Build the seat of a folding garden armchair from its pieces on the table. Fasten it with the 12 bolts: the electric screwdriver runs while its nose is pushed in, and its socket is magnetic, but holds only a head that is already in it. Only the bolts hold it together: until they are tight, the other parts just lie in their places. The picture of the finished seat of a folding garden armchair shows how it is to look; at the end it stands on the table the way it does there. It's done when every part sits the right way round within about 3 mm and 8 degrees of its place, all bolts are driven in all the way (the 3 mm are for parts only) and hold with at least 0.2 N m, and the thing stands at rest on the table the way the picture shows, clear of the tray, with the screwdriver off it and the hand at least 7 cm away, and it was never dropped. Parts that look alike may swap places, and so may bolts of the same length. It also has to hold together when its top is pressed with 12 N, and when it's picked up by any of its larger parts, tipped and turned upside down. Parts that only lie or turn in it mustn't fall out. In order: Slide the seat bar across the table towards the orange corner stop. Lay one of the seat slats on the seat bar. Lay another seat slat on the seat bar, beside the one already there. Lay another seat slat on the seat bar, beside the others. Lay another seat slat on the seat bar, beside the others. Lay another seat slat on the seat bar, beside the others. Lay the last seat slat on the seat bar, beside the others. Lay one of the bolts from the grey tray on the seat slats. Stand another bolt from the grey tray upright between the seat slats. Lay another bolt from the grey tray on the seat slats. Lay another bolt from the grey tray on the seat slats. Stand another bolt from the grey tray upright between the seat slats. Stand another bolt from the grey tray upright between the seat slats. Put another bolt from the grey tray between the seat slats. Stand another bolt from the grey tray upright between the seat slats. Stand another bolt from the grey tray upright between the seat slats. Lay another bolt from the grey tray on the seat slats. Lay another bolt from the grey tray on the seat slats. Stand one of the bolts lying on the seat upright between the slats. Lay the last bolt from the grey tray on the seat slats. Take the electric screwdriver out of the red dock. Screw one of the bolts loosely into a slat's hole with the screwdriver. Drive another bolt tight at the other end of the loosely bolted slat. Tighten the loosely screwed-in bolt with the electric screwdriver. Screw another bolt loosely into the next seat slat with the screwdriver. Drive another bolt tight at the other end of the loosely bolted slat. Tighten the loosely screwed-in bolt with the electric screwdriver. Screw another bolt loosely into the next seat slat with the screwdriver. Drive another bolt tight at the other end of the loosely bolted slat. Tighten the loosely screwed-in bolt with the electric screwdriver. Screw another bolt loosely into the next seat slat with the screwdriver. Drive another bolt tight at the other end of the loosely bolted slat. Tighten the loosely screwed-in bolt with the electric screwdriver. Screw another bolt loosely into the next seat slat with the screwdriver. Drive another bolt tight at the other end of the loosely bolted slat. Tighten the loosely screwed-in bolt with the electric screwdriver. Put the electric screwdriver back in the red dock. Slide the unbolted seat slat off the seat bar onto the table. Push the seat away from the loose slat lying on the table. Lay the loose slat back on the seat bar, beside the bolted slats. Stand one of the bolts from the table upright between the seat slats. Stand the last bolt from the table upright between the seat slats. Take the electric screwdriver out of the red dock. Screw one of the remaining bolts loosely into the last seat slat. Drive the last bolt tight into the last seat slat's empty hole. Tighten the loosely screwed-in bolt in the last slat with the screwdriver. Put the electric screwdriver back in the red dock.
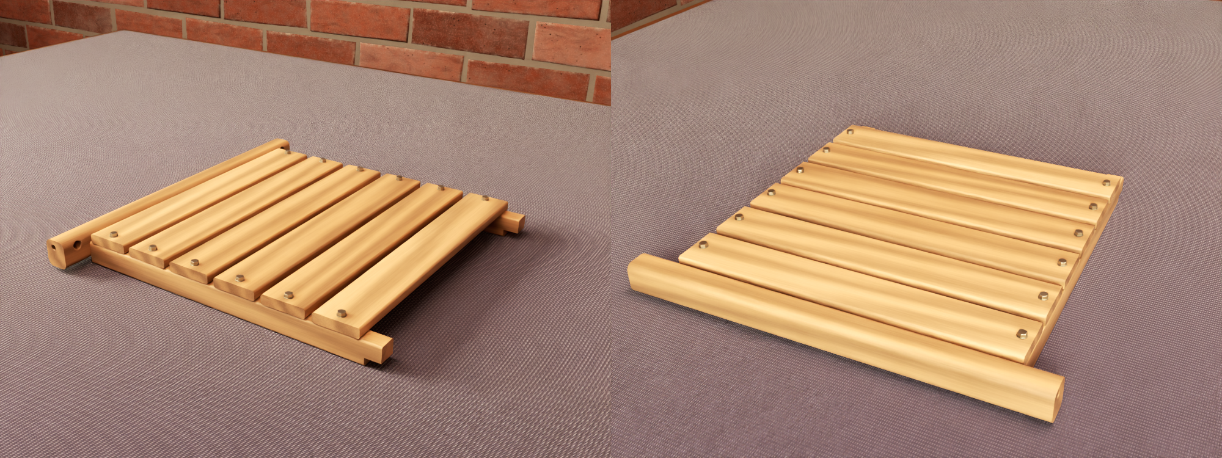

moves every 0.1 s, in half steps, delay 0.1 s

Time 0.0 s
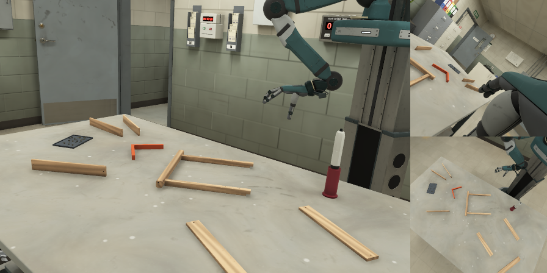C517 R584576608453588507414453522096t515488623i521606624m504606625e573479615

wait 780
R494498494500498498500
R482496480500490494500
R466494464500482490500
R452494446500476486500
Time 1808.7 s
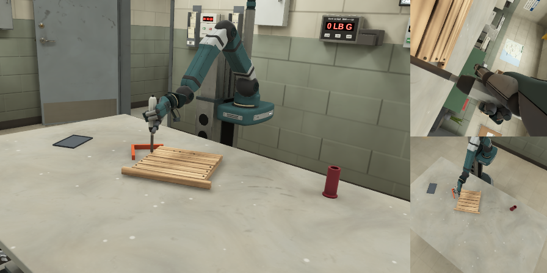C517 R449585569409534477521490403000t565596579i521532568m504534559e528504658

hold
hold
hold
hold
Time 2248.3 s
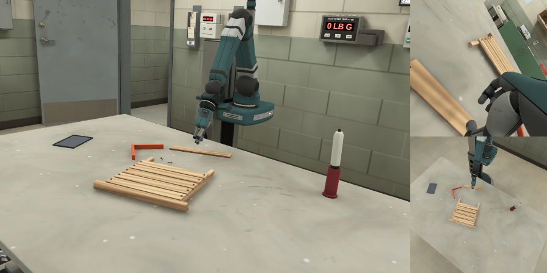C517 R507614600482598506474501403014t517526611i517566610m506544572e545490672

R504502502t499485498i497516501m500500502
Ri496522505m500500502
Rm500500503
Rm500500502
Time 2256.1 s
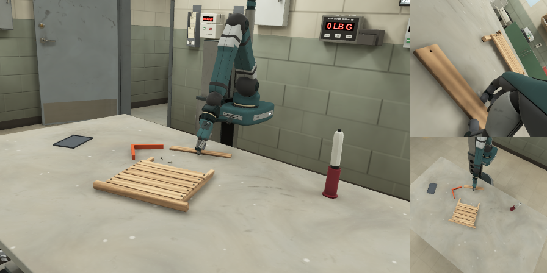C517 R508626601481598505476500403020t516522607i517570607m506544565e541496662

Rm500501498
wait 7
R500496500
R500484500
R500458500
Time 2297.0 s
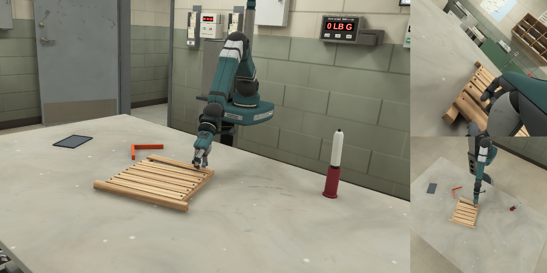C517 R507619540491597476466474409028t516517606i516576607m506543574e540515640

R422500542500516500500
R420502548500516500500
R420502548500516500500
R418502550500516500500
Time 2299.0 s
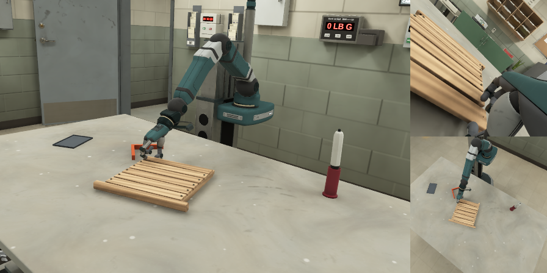C517 R463619557485597480444475421028t516517606i516576607m506543574e523518646

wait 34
R500500498
R500500496
R498500496
R498500496
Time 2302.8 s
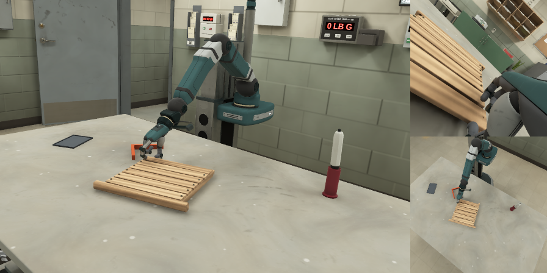C517 R463619557485597479444475421028t516517606i516576607m506543574e523518646

hold
hold
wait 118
R502492504
R506480514
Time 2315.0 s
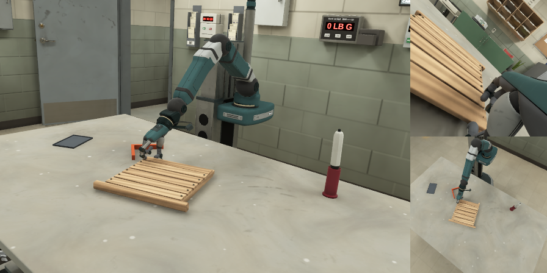C517 R462619556485597479444475421028t516517606i516576607m506543574e522518646

R510474526502502498500t500503500i500499500
R510480538506504492500t500509499i501492498m500500498
R508494546512506488500t501515496i502486495m500500497
R508508552516506486500t502520494i503480492m500500497
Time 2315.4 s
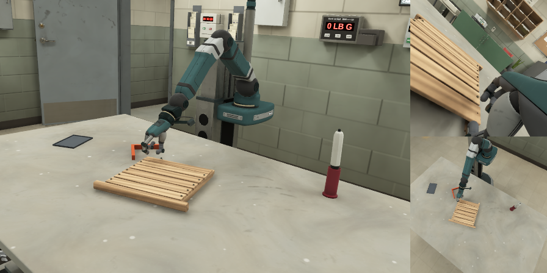C517 R464615562488598482441478422020t516522606i517572606m506544573e524512651

R506518554516508484500i502486495m500500497
R506522554516508484500t502514495i502488496m500500497
R506518548514506486500t501507499i500495501m500500497
R506514538512504488500t502509498i501493500m500500497
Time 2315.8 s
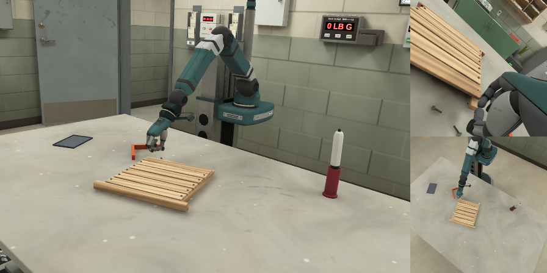C517 R466619574498600493436494424000t518541600i520554600m506543569e524510654

R504508524508504492500t502511496i502490498m500500497
R502504512t502513493i502488495m500500497
R500500504502500498500t502513492i503487494m500500497
Rt499493503i499504504m500500508
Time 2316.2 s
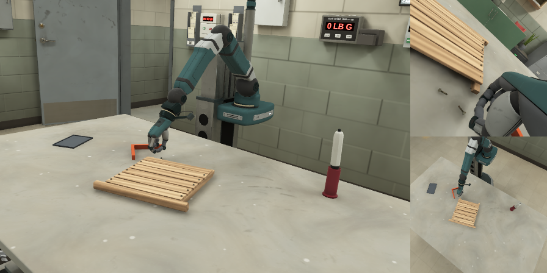C517 R467620578502600498434500425000t518543604i519554605m507544566e524509654

Ri499504503
hold
Rt500497501
hold
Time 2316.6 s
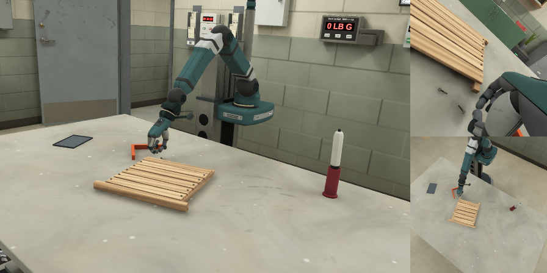C517 R467620578502600499434501425000t517537606i519557608m507543573e524509654

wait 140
R502502500
R510512492498498502500
R520522486498496502500
R520524488498496502500
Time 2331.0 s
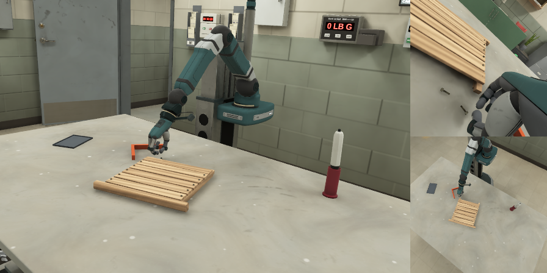C517 R469622577502600498435500424000t518536606i518557608m507543574e524510654

R512520494
R504516498
R502512498
hold
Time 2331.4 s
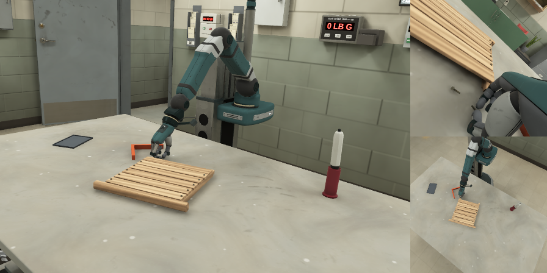C517 R471626576501600497436499423000t518536606i518557608m507543574e524512651

R500502500
hold
hold
hold
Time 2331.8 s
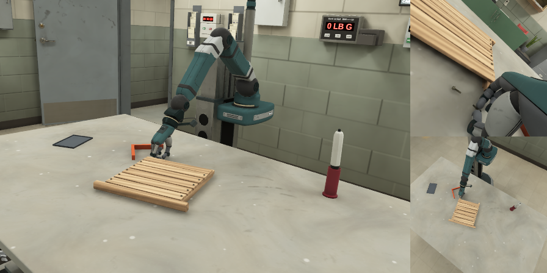C517 R471626576501600497436499423000t518536606i518557607m507543574e524512651

Ri500501501
R500502500
R500504500
R500506500
hold
R502508500
Rt500500501i499501501
hold
Rt500503501i500497501
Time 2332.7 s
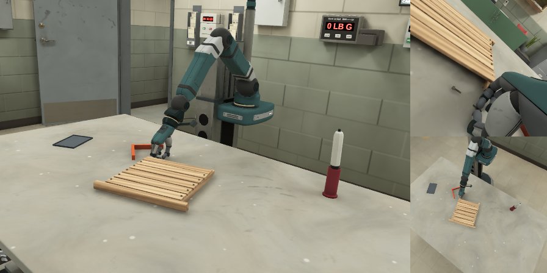C517 R471626576501600497436498423000t517536606i518557607m507543574e524512651

R500506500i500496501
Rt500503500
Rt500504500i501495500
R502508502
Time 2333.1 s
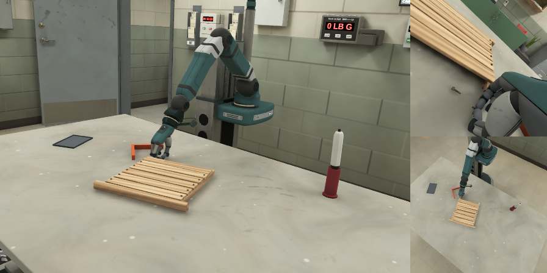C517 R471626576501600497436498423000t518539606i519555608m507543574e524512651

Rt500500499i500499499
Rt500501498i500498498m500500498
Rm500500497
Rt501502499m500500497
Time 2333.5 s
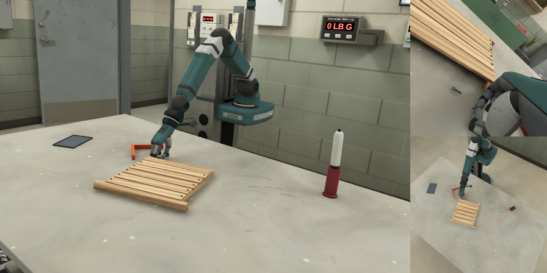C517 R471626576501600497436498423000t517540605i519553607m507544572e524512651

Rm500500497
Rm500500497
Rm500500497
Rm500500497
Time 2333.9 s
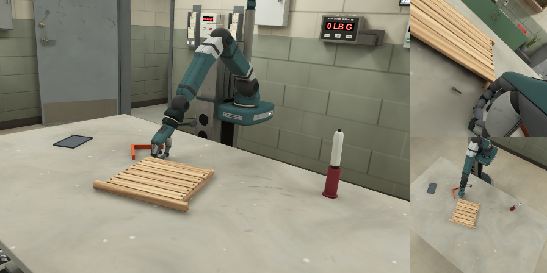C517 R471626576501600497436498423000t518540605i519553606m507544569e524512651

hold
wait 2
R500502502
R500498500
R498492498
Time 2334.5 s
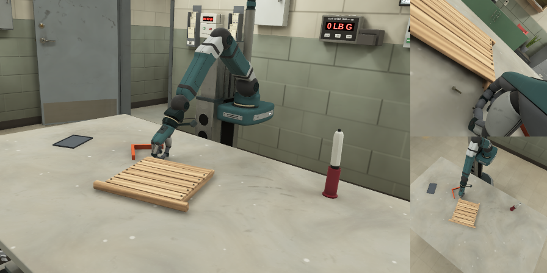C517 R471626576501600497436498423000t518540605i519553607m507544567e524512651

R498488498
R500484500t500502499i500497499m500501499
R502480502t500503499m500501498
Ri501496498m500501498
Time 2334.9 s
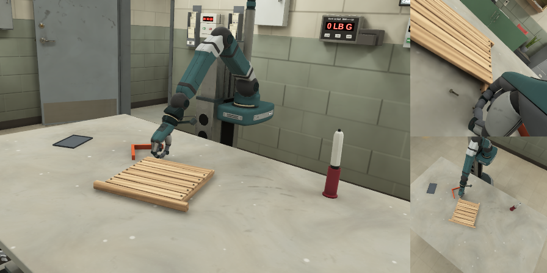C517 R471623576501600497436499423000t518540605i519553607m507544566e524511652

R500494500m500500498
Rt501504498m500500498
hold
Rt500504498
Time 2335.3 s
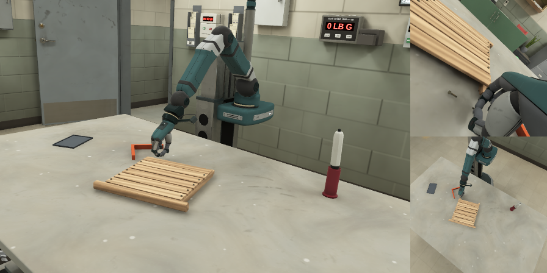C517 R471622576501600497436499423000t518540606i519553607m507545564e525510653

hold
R500498500t500503498i500496498
R500484500t500502499i500497499
R500466496500498500500i500498499
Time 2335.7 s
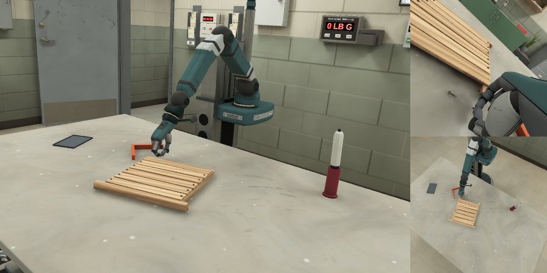C517 R471621576501600497436499423000t518540606i519553608m507545563e525510653

R502458474504490504500t500501500m500500502
R504462446506482506500
R506474422508476510500i500499499m500499503
R510482414508472512500m500499503
